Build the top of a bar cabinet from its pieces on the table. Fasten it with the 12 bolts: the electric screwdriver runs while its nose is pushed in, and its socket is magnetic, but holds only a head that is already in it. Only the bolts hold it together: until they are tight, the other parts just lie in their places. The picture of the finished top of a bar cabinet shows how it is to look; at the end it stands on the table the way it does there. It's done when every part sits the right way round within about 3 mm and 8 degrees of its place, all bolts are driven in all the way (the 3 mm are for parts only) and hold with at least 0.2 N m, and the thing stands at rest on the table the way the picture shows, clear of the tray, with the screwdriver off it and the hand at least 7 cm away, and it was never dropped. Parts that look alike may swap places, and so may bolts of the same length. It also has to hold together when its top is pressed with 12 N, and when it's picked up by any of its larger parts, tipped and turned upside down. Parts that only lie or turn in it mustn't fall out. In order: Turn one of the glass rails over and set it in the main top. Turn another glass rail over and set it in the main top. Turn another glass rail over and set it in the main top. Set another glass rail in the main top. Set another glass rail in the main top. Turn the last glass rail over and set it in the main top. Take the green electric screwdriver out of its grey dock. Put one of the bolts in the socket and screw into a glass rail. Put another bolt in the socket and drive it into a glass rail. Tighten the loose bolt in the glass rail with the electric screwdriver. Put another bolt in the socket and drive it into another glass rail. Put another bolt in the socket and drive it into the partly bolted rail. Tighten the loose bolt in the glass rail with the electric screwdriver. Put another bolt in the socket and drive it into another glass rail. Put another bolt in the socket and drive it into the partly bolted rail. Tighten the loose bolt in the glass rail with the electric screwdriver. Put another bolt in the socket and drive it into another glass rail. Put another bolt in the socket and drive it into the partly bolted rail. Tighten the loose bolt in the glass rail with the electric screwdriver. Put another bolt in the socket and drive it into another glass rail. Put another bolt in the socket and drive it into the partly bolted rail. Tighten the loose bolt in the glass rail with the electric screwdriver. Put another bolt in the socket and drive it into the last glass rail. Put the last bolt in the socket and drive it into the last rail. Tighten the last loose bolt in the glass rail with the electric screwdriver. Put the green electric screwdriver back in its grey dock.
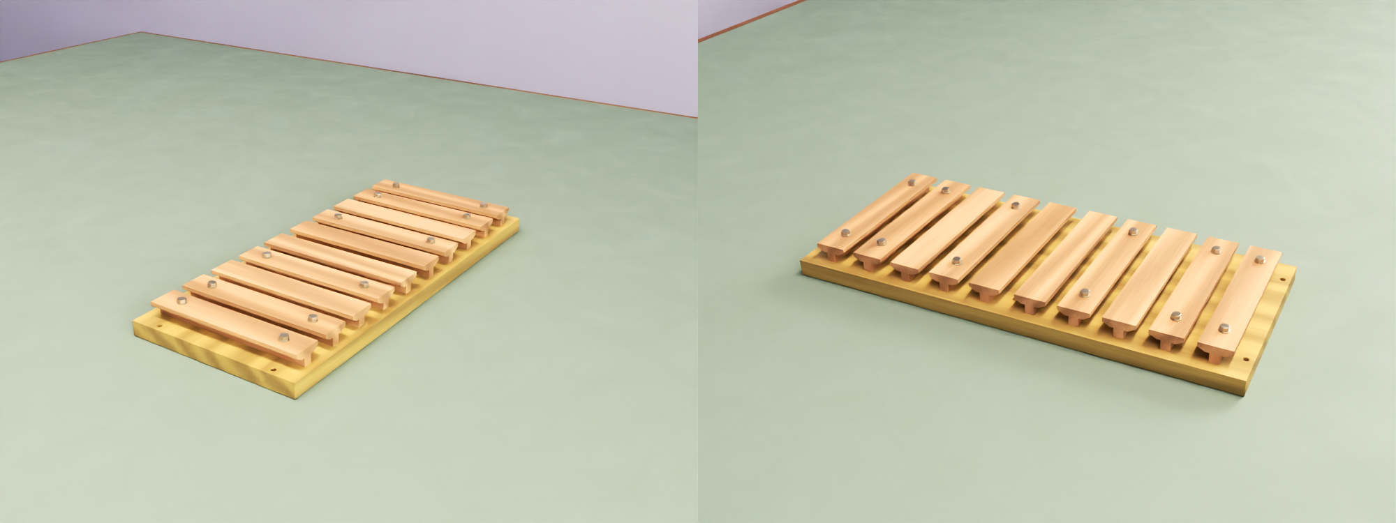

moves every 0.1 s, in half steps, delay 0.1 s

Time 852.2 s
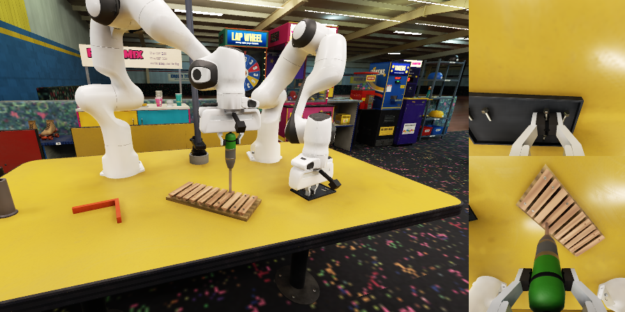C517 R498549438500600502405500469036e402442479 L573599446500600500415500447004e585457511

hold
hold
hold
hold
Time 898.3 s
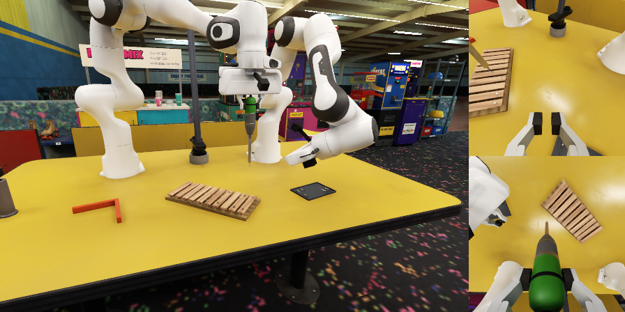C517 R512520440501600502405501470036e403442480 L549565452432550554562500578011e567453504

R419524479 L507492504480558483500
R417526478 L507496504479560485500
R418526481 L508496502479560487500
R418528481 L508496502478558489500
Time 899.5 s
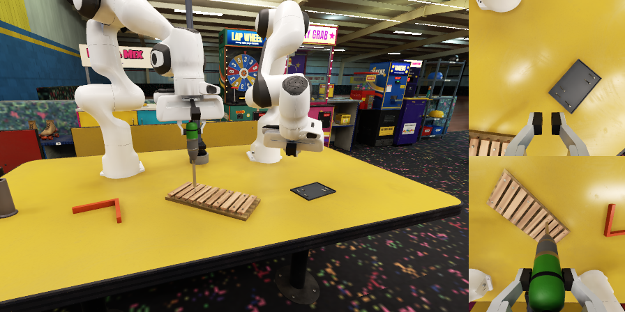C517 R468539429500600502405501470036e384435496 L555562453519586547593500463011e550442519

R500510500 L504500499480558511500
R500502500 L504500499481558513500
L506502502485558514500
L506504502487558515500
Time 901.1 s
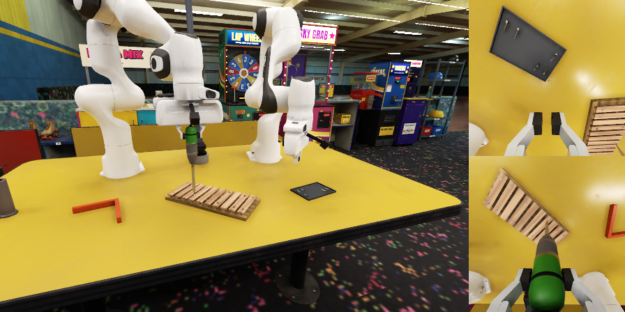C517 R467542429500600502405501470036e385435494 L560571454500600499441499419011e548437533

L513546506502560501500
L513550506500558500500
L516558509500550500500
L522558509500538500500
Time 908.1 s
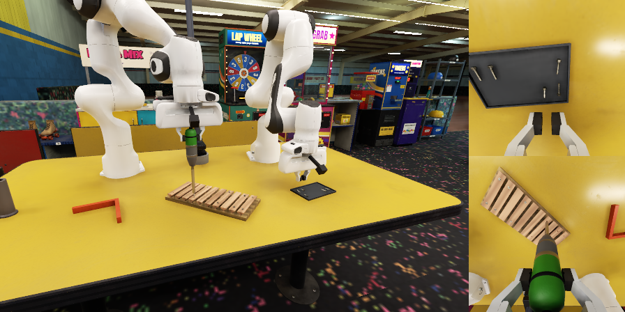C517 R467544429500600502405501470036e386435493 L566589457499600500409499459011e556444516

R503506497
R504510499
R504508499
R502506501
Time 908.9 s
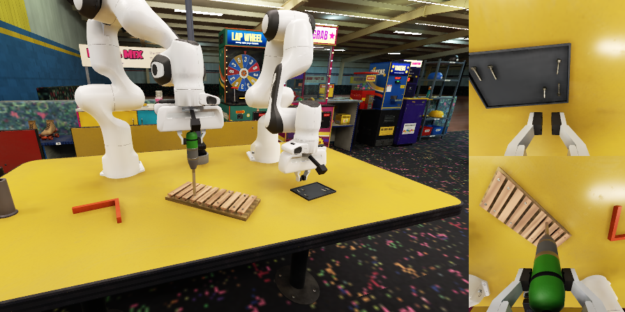C517 R468546429500600502405501470036e387436492 L566589457499600500409499459011e556444516

hold
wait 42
R498500499
R496500501
hold
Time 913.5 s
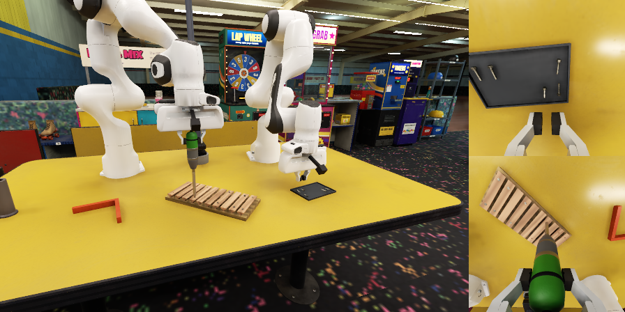C517 R468546429500600502405501470036e387436492 L566589457499600500409499459011e556444516

R497500501
hold
hold
R500498500
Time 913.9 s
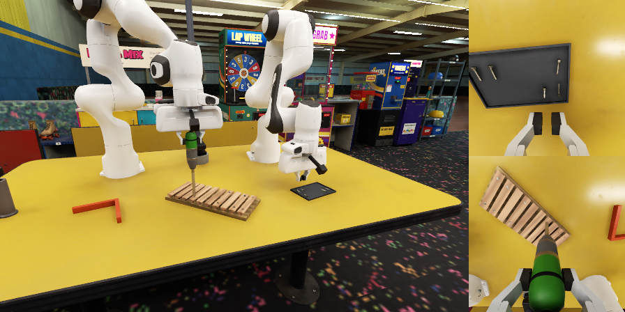C517 R467546429500600502405501470036e386436492 L566589457499600500409499459011e556444516

hold
hold
hold
hold
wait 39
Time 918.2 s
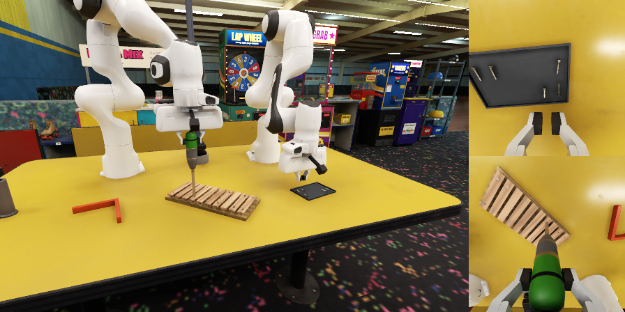C517 R467546429500600502405501470036e386436492 L566589457499600500409499459011e556444516

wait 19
R500500500 L502508501500504500500
R500502500 L506518502500508500500
R500506500 L506532502500512500500
R500510500 L504540499498514499500
R500512500 L502538501500510500500
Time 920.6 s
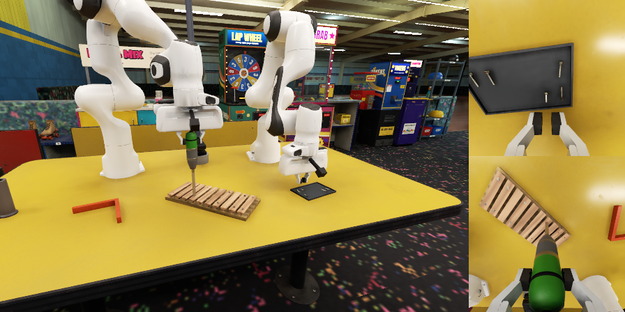C517 R467547429500600502405501470036e387436492 L567594457499600500406499465011e558447510

R500512500 L500528500
L500514500
hold
hold
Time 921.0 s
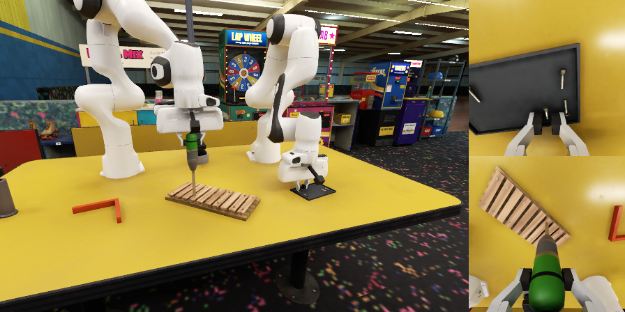C517 R467547429500600502405501470036e387436491 L568599457499600500405499468011e559450506

L500500500500500500496
hold
hold
L500500500500500500504
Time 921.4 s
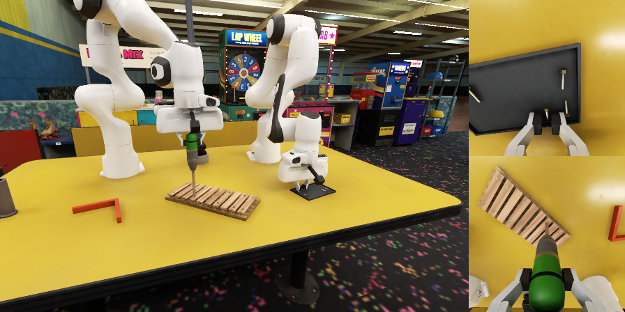C517 R467547429500600502405501470036e387436491 L567599457499600500405499468004e559450506

hold
hold
hold
hold
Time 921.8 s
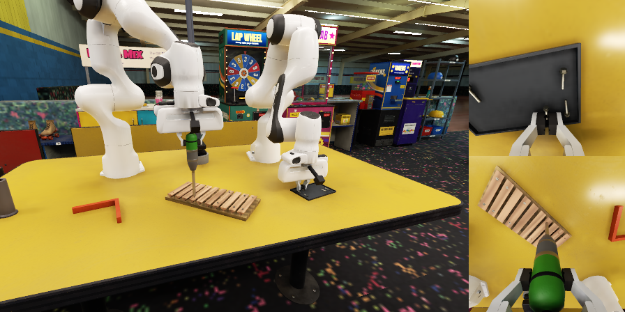C517 R467547429500600502405501470036e387436491 L567599457499600500405499468004e559450506

hold
hold
L501500498
R500508500
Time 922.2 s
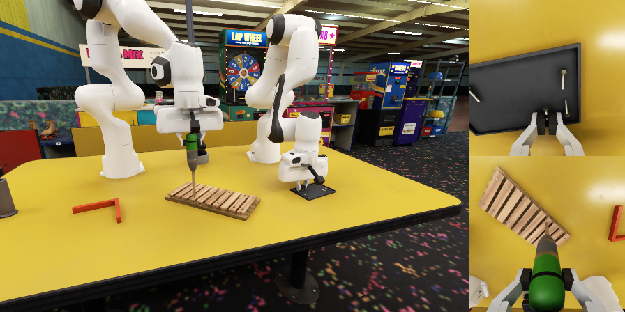C517 R467547429500600502405501470036e387436491 L568599457499600500405499468004e559450506

L501498496
L501498496
L502498494
R497508501
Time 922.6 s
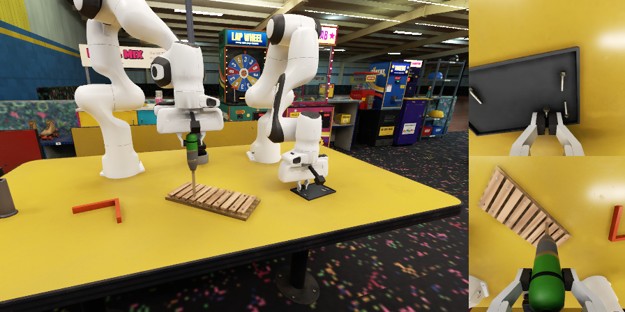C517 R468548429500600503405501470036e387436491 L568598456499600500405499468004e559450506

L501500498
R497508501 L501502498
hold
R499508502
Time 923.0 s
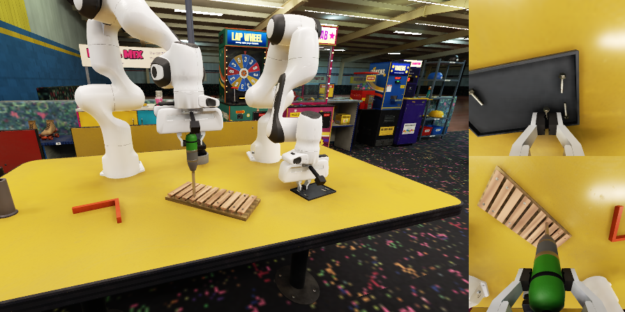C517 R467548429500600502405501470036e387436491 L568599455499600500405499468004e560450506

L502500501
hold
R500508500
hold
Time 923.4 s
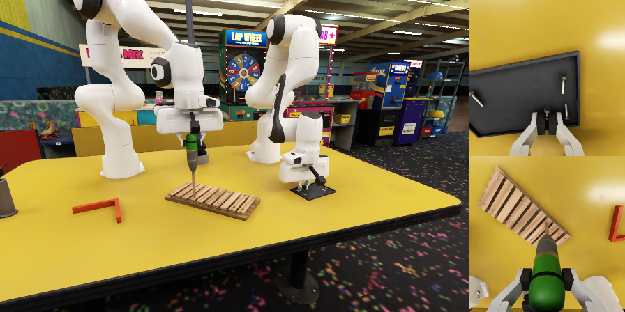C517 R467548429500600502405501470036e387436491 L568599455499600500405499468004e560450506

R497508501
R497508501500500500500
hold
hold
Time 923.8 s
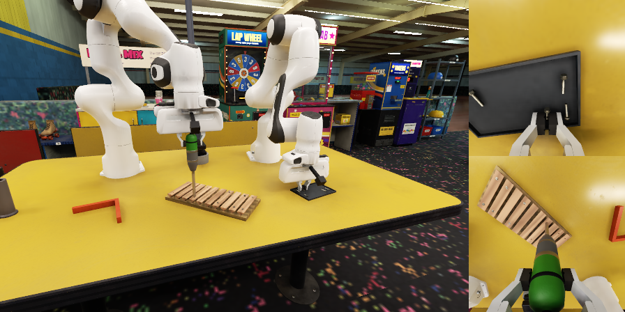C517 R468548429500600502405501470036e387436491 L568599455499600500405499468004e560450506

hold
R497508501
hold
hold
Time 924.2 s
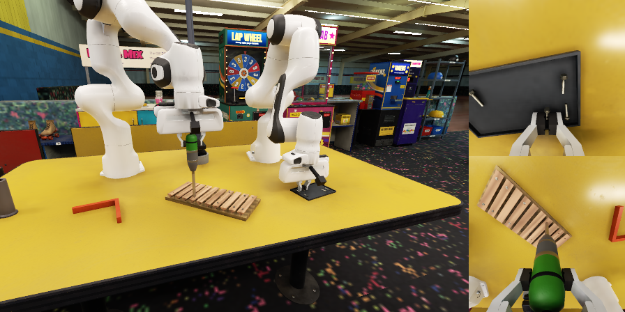C517 R467548429500600502405501470036e387436491 L568599455499600500405499468004e560450506

R498508499
hold
R499508502
R499508502
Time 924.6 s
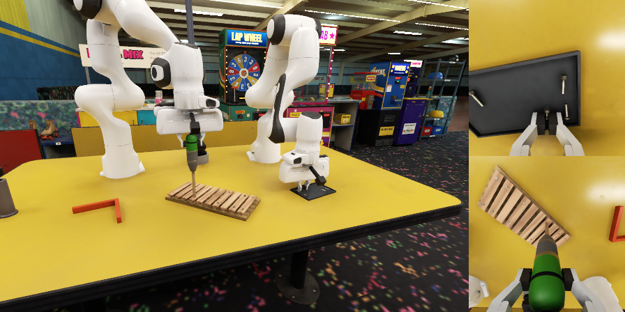C517 R467548429500600503405501469036e387436491 L568599455499600500405499468004e560450506

hold
R497504501
R497502501
R499500502
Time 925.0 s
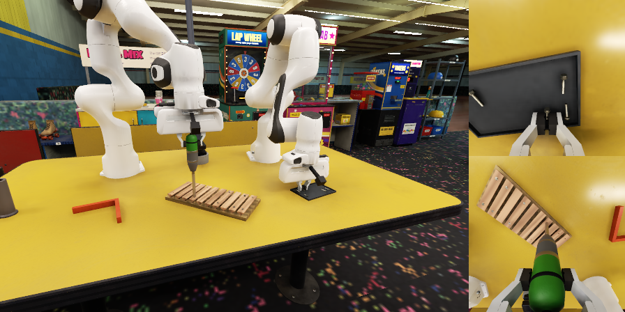C517 R467548429500600502405501470036e387436491 L568599455499600500405499468004e560450506

R499500504
R497500503
R497500501
hold
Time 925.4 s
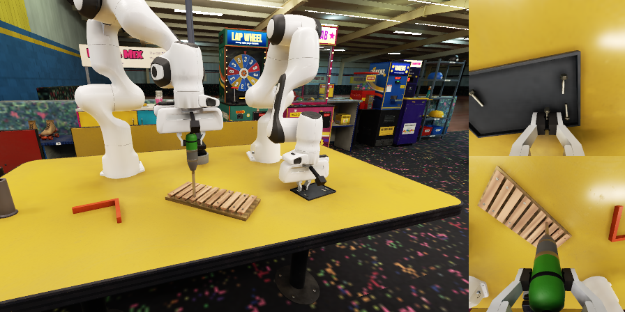C517 R467548429500600502405501470036e387436492 L568599455499600500405499468004e560450506

hold
hold
hold
hold
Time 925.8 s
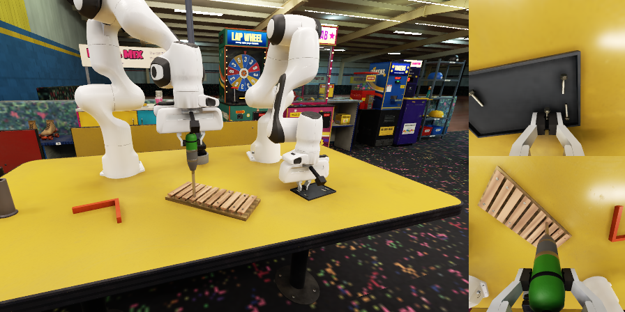C517 R467548429500600502405501470036e387436492 L568599455499600500405499468004e560450506

hold
hold
hold
hold
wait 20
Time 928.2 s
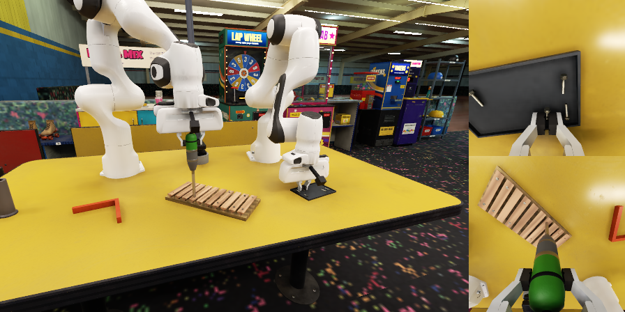C517 R467548429500600502405501470036e387436492 L568599455499600500405499468004e560450506

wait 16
L500502500
L499504497
hold
L499502497498500499495
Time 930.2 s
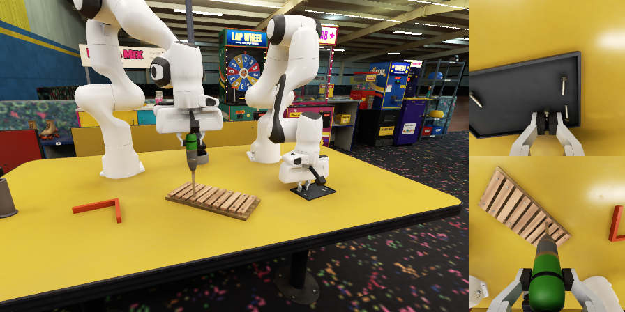C517 R467548429500600502405501470036e387436492 L568599455499600500405499468004e560450506

L500502500
hold
hold
hold
